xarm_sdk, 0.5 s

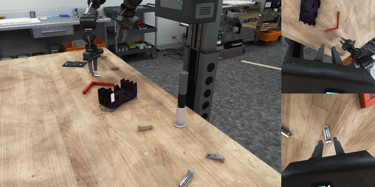R 547 -188 38, 0 0 -100, 79 61 0, 34. L 484 132 295, 9 -43 -90, 52 -75 41, 24. Base. Camera 889 1140 540, -40 -80 -44, -89 45 -1
right.set_servo_cartesian([546.8, -188.1, 37.9, -179.9, -0.1, 127.3])
right.set_gripper_position(261)
left.set_servo_cartesian([483.7, 132.3, 295.2, 155.8, 8.9, 30.5])
left.set_gripper_position(182)
base.move(0.0, 0.0, 0.0)

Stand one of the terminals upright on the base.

right.set_servo_cartesian([546.8, -189.5, 14.8, -180.0, 0.0, 127.3])
